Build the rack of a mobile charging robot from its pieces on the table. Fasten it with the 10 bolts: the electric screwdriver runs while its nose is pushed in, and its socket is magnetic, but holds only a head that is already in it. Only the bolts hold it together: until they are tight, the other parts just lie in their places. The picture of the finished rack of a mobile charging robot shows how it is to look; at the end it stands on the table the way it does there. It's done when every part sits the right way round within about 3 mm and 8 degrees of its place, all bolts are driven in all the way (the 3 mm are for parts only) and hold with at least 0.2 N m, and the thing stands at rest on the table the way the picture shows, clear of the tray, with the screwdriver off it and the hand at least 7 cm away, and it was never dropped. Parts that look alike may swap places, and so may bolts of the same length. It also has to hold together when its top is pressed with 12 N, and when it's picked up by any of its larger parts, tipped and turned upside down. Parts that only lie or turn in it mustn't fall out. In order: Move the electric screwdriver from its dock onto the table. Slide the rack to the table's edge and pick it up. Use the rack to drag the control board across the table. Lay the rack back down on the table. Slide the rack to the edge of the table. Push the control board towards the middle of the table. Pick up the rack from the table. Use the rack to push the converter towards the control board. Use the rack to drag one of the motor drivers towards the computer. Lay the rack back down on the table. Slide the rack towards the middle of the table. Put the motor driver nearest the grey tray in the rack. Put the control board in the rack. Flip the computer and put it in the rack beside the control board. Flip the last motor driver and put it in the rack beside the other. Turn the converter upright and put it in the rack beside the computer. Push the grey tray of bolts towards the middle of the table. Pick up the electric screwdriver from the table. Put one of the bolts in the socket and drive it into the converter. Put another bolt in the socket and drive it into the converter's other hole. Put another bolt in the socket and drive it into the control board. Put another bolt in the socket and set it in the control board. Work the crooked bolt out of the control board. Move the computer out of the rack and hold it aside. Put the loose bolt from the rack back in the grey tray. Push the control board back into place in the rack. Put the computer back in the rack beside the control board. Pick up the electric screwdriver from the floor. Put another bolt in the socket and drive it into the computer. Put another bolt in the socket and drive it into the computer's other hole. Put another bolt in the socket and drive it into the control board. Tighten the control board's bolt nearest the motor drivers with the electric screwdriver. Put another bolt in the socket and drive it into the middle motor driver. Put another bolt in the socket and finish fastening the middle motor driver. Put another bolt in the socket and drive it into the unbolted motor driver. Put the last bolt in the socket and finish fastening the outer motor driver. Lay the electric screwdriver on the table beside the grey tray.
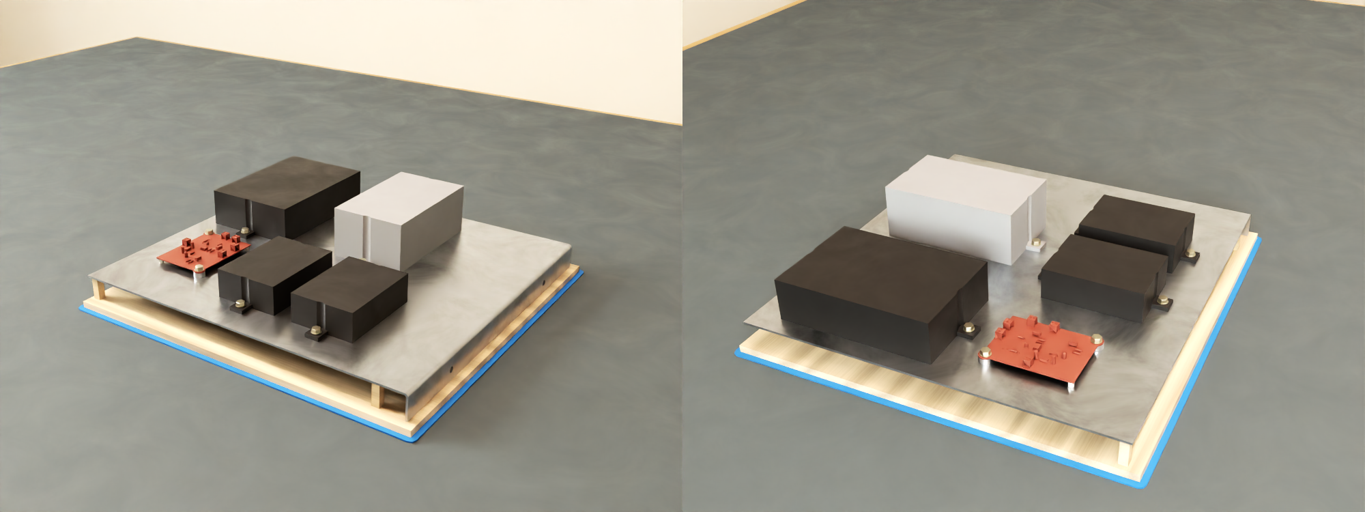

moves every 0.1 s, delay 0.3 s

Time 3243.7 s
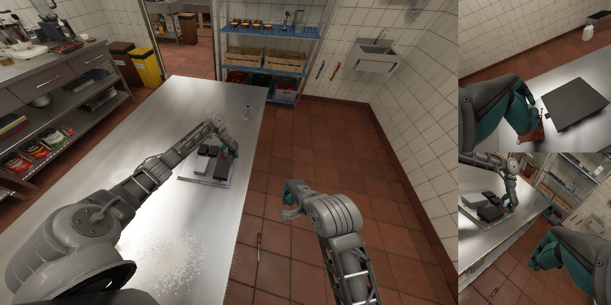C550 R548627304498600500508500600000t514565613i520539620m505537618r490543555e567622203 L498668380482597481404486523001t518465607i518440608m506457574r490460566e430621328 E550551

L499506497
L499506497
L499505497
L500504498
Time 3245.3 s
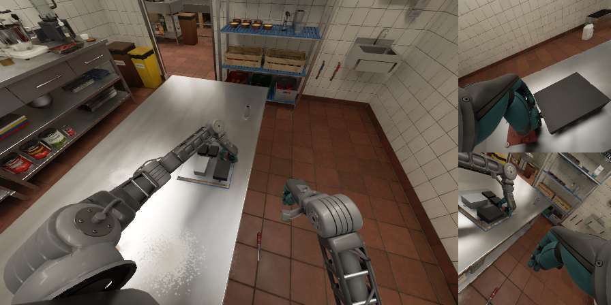C550 R548627304498600500508500600000t514565613i520539620m505537618r490543555e567622203 L497674377482597481404486523001t518465607i518440608m506457574r490460566e429623326 E550551

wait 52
L499501499
hold
hold
hold
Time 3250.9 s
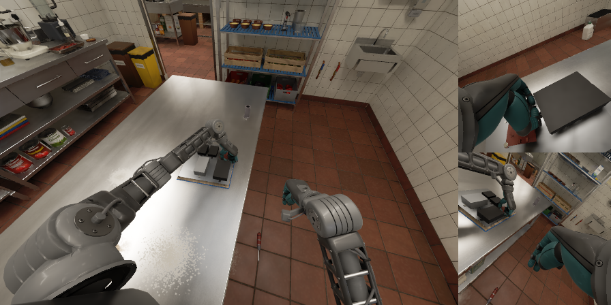C550 R548627304498600500508500600000t514565613i520539620m505537618r490543555e567622203 L497674377482597481404486523001t518465607i518440608m506457574r490460566e429623326 E550551

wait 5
Li500501499
hold
Lt500498499i500503499m500500499r500500499
Lm500500497r500500497
hold
Lm500500497r500500497
Lm500500497r500499498
Lt500499500r500499498
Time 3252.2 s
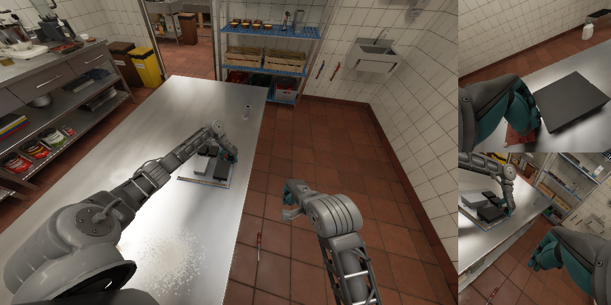C550 R548627304498600500508500600000t514565613i520539620m505537618r490543555e567622203 L497674377482597481404486523000t518464606i519443607m506457572r490460564e429623326 E550551

Li500501500
Lm500499499
Lt500499500r500500499
Lt500498499
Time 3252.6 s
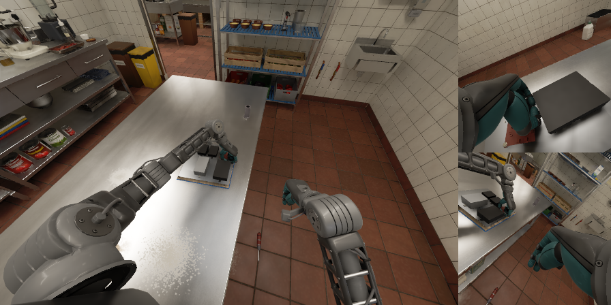C550 R548627304498600500508500600000t514565613i520539620m505537618r490543555e567622203 L497674377482597481404486523000t518463606i519443607m506457569r490459561e429623326 E550551

hold
Li500502499
Lt500499500
hold
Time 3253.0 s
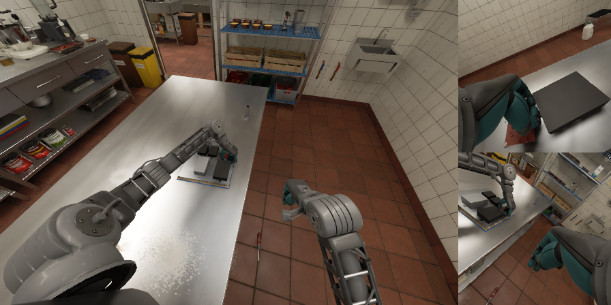C550 R548627304498600500508500600000t514565613i520539620m505537618r490543555e567622203 L497674377482597481404486523000t518462606i519443607m506456568r490459560e429623326 E550551

Li500501500
Lt500499500
hold
Li500501500
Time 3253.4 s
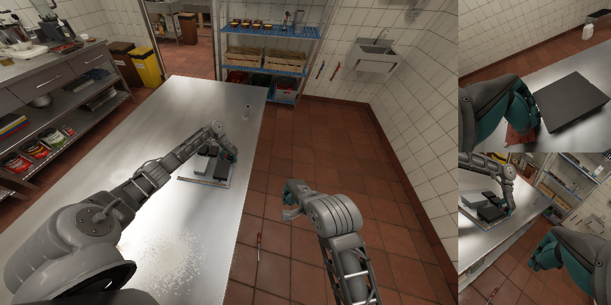C550 R548627304498600500508500600000t514565613i520539620m505537618r490543555e567622203 L497674377482597481404486523000t518461605i519445607m506456568r490459560e429623326 E550551

hold
hold
Lt500499500
Li500501500
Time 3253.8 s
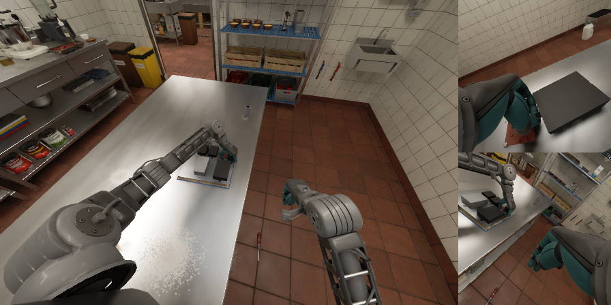C550 R548627304498600500508500600000t514565613i520539620m505537618r490543555e567622203 L497674377482597481404486523000t518461605i519445607m506456568r490459560e429623326 E550551

hold
hold
Li500501500
hold
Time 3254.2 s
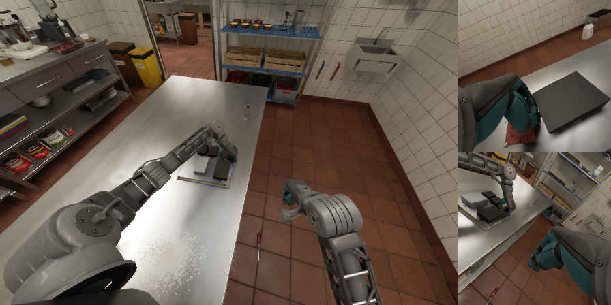C550 R548627304498600500508500600000t514565613i520539620m505537618r490543555e567622203 L497674377482597481404486523000t518460605i519445607m506456568r490459560e429623326 E550551

hold
Lt499499500i500502499
hold
Lt500499500
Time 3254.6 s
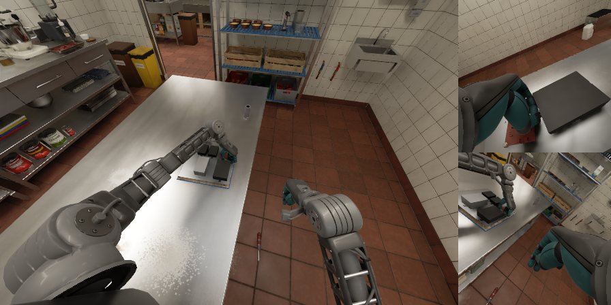C550 R548627304498600500508500600000t514565613i520539620m505537618r490543555e567622203 L497674377482597481404486523000t518460605i519446608m506456568r490459560e429623326 E550551

hold
hold
hold
hold
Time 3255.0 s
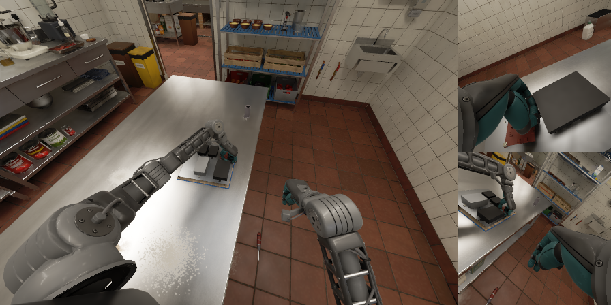C550 R548627304498600500508500600000t514565613i520539620m505537618r490543555e567622203 L497674377482597481404486523000t518460606i519446607m506456568r490459560e429623326 E550551

hold
hold
hold
hold
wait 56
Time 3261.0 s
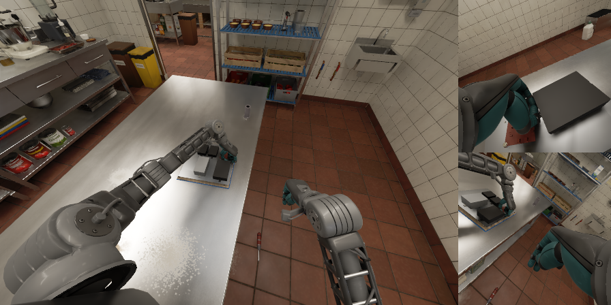C550 R548627304498600500508500600000t514565613i520539620m505537618r490543555e567622203 L497674377482597481404486523000t518460606i519446607m506456568r490459560e429623326 E550551

hold
hold
hold
hold
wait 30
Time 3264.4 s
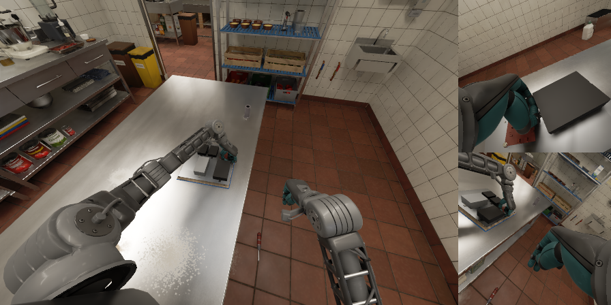C550 R548627304498600500508500600000t514565613i520539620m505537618r490543555e567622203 L497674377482597481404486523000t518460606i519446607m506456568r490459560e429623326 E550551

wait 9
L500499500
L500495501
L501491502
L501488504
L502488507
L503487511t500501500i500499500m500500502r500500502
L504487514t500504500i500496500r500501504
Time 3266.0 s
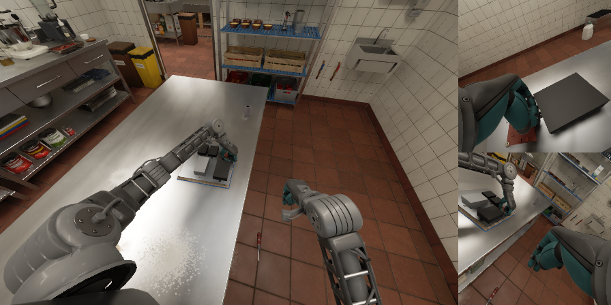C550 R548627304498600500508500600000t514565613i520539620m505537618r490543555e567622203 L497672378482597481404486523000t518459606i519446607m506456568r490459560e429623326 E550551

L504487514t500505501i499495501m500500502r500501505
L503489511t500505501m500500502
L502494506m500500502
Lt500501500i500499500m500500502
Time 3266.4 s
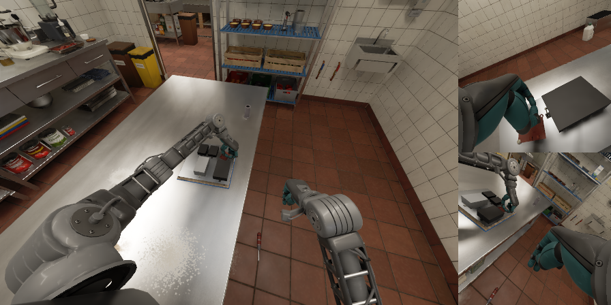C550 R548627304498600500508500600000t514565613i520539620m505537618r490543555e567622203 L499667382482597481404486523000t518461606i519445607m506456569r490459562e432620329 E550551

Lm500500502
Lm500500502
Lm500500502
hold
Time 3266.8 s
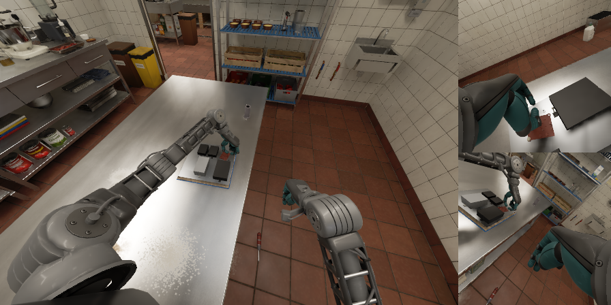C550 R548627304498600500508500600000t514565613i520539620m505537618r490543555e567622203 L499664384482597481404486523002t518465607i518441608m506456572r490460566e434617330 E550551

Lm500500501
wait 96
L500492500
L500481500
L502468499
L507459496500499500500
L513463491502494499500
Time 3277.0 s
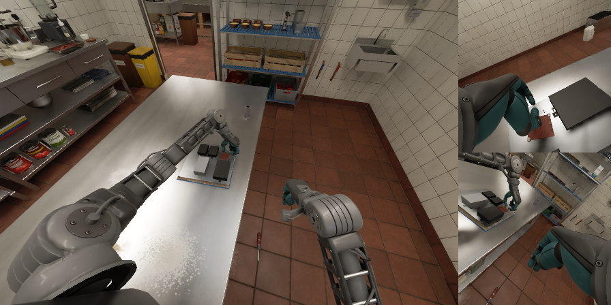C550 R548627304498600500508500600000t514565613i520539620m505537618r490543555e567622203 L499664384482596481404486523001t518465606i518441608m506456574r490460566e434617331 E550551

L519475487503488499500
L524487483504483499500
L528492481505482498500
L531494479505482498500
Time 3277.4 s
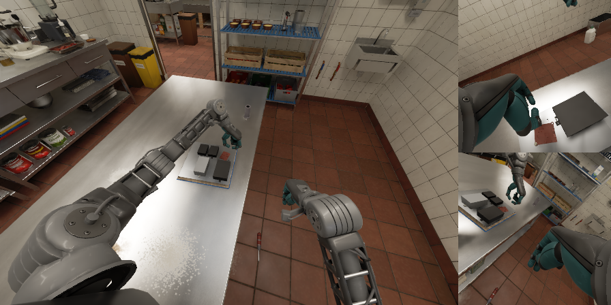C550 R548627305498600500508500600000t514565613i520539620m505537618r490543555e567622203 L502649383483597482403486519001t518465606i518441608m506456574r490460566e433616332 E550551

L532495479505482498500
L533495479505481498500
L532496479505481498500
L532496479505482498500
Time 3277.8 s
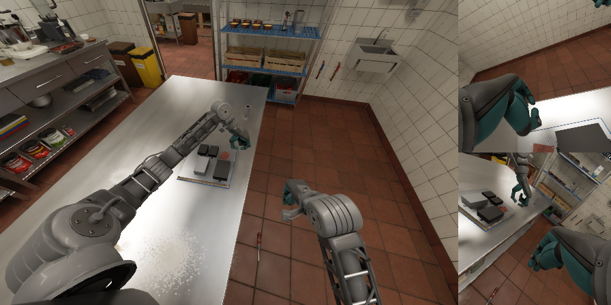C550 R548627304498600500508500600000t514565613i520539620m505537618r490543555e567622203 L513645375489598485401488494001t518465606i518441608m506456574r490460566e431621328 E550551

L532496479505482498500
L533495479505482498500
L532496479505482498500
L531496480505482499500
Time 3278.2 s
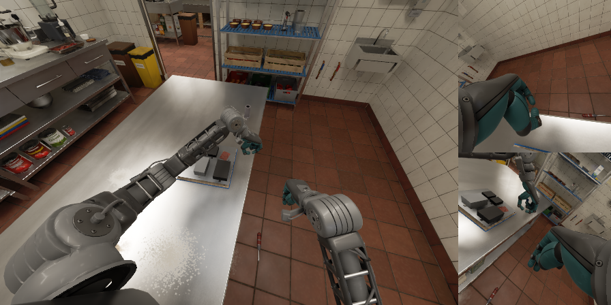C550 R548627304498600500508500600000t514565613i520539620m505537618r490543555e567622203 L527643367494599490406491468001t518465606i518441608m506456574r490460566e434625324 E550551

L529496481505483499500
L524496485504487499500
L516498489503491499500
L508498495
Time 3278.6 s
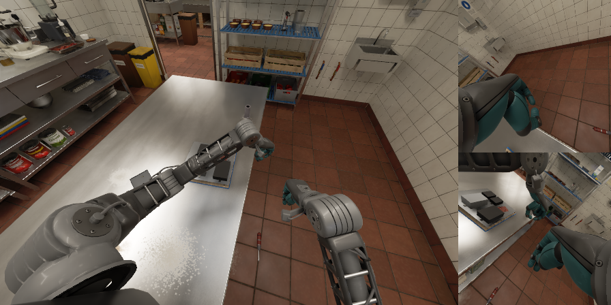C550 R548627304498600500508500600000t514565613i520539620m505537618r490543555e567622203 L540641358498600496417496444001t518465606i518441608m506456574r490460566e443629320 E550551

hold
L500500500500500500500
hold
hold
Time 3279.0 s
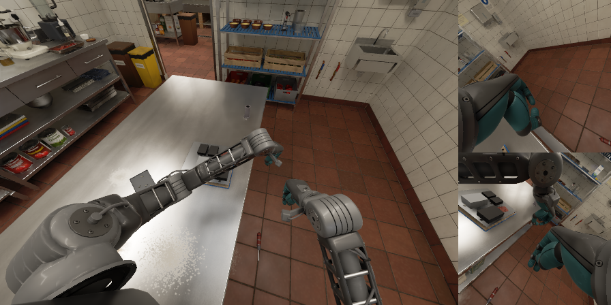C550 R548627304498600500508500600000t514565613i520539620m505537618r490543555e567622203 L547640354500600500426500433001t518465606i518441608m506456574r490460566e449630317 E550551

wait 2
Rt503499500i500498499
Rt502489506i502510504m500505502r500499502
Rt500473513i505531509m500523509r500494516
Rt498441514i502551507m499544511r499508550
Rt498430510i501552503m499564508r498546563
Rt495430509i502552502m499558507r498565546
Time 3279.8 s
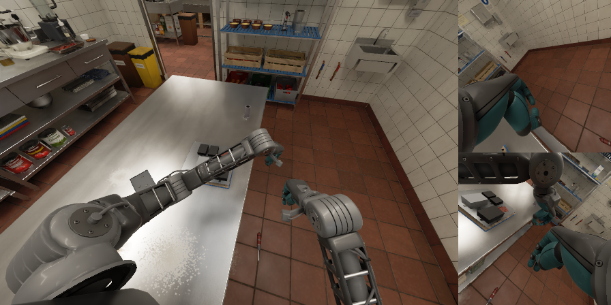C550 R548627304498600500508500600000t515564613i521540621m505538618r490543556e567622203 L547640354500600500426500433001t518465606i518441608m506456574r490460566e449630317 E550551

Rt498429509i501551502m499551507
Rt502449501i499533498m501532498r500527500
Rt503482497i497512497m500511498
Rr500506499
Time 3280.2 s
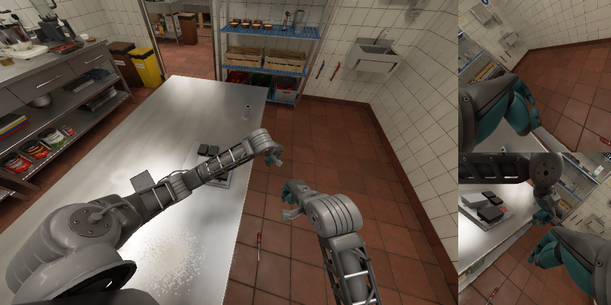C550 R548627304498600500508500600011t512543623i523566628m503573627r488579622e567622203 L547640354500600500426500433001t518465606i518441608m506456574r490460566e449630317 E550551

Rt501495499m500503500
hold
hold
B500500501
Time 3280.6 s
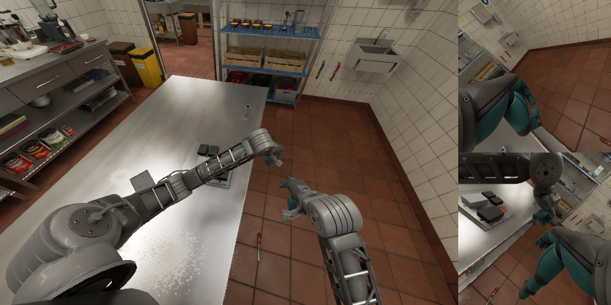C550 R548627304498600500508500600096t515490623i521604625m504605625r488606622e567622203 L547640354500600500426500433001t518465606i518441608m506456574r490460566e449630317 E550551

B500501507
B499502518
B498504532
B497505545
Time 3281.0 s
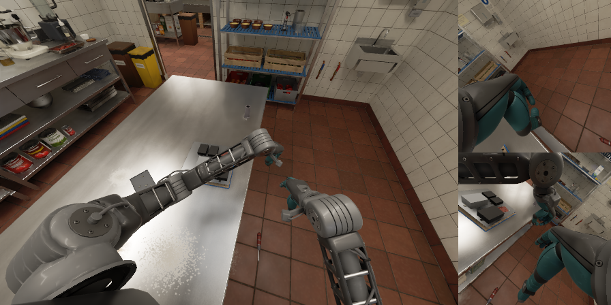C550 R548627304498600500508500600096t515487623i521605624m504607625r488607622e567622203 L547640354500600500426500433001t518465606i518441608m506456574r490460566e449630317 E550551

B496506557
B495507566
B495509573
B496510578
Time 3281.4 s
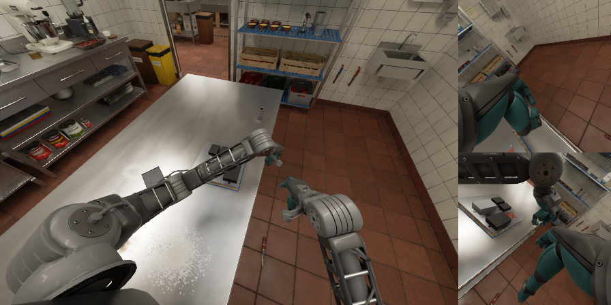C552 R551628298498600500505500600096t515488623i521605624m504607625r488607622e573623195 L549641347500600500428500431001t518465606i518441608m506456574r490460566e455631308 E550551

B496510580
B496510580
B497510577
B499510572
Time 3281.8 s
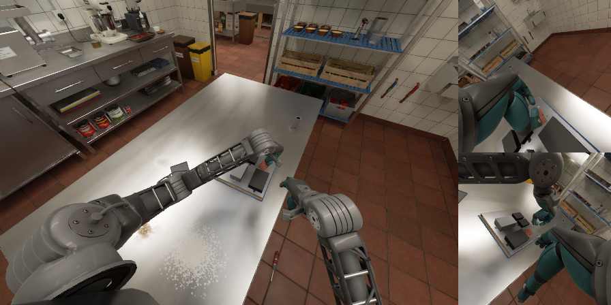C551 R546631299498600500504500600096t515488623i521605624m504607625r488607622e569626195 L544644348500600500429500430001t518465606i518441608m506456574r490460566e451634308 E550551

B499509564
B499507554
B499505543
B500504531
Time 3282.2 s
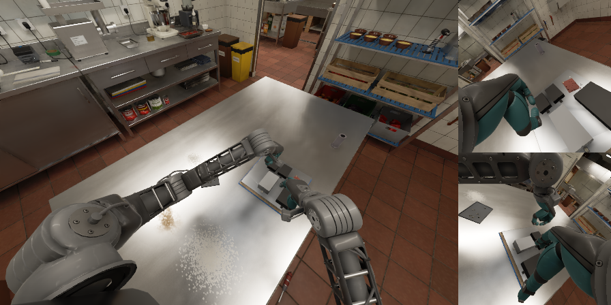C552 R550630301498600500505501600096t515488623i521605624m504607626r488607622e572625198 L548643350500600500428500431001t518465606i518441608m506456574r490460566e454633311 E550551

B500502517
hold
hold
hold
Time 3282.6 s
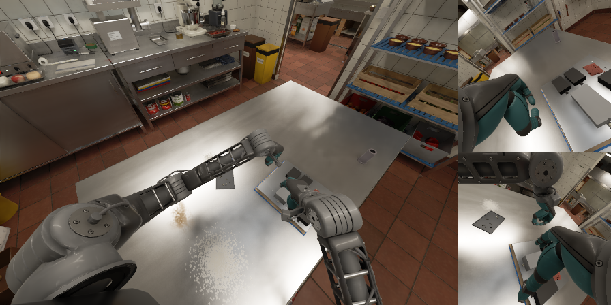C552 R549629301498600500507501600096t515488623i521605624m504607625r488607622e570624200 L548642350500600500427500432001t518465606i518441608m506456574r490460566e451632313 E550551

hold
hold
hold
hold
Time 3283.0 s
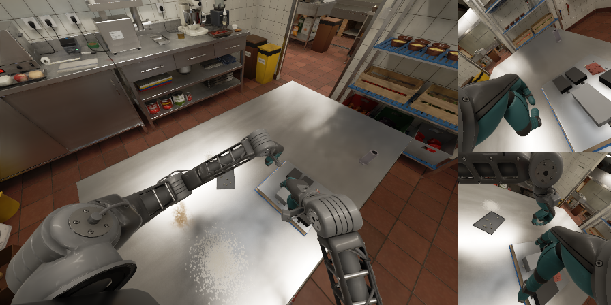C552 R550629300498600500508500600096t515488623i521605624m504607626r488607622e569624200 L549642350500600500426500432001t518465606i518441608m506456574r490460566e451632313 E550551

hold
hold
hold
hold
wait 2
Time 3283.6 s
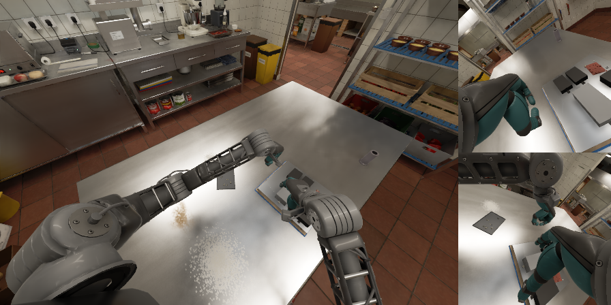C552 R550629300498600500507500600096t515488623i521605624m504607626r488607622e569624199 L549641350500600500426500432001t518465606i518441608m506456574r490460566e451632313 E550551

E495500
E475503
E444506
E408510
E381513
E366514
E369514
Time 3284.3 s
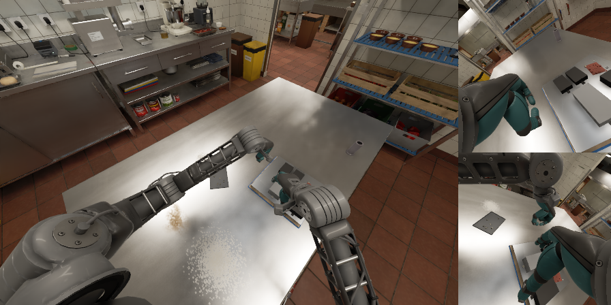C552 R546629303498600500499500600096t515488623i521605624m504607626r488607622e574624204 L541642352500600500432500426001t518465606i518441608m506456574r490460566e446632307 E543552

E387512
E420508
hold
hold
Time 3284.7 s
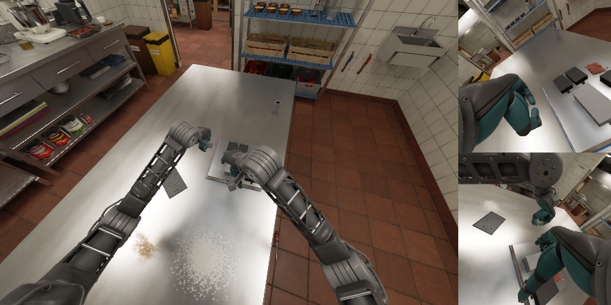C555 R501627315498600499451500587096t515488623i521605624m504607625r488607622e573622242 L472640356500600500477500403001t518465606i518441608m506456574r490460566e412630271 E512555

hold
hold
hold
hold
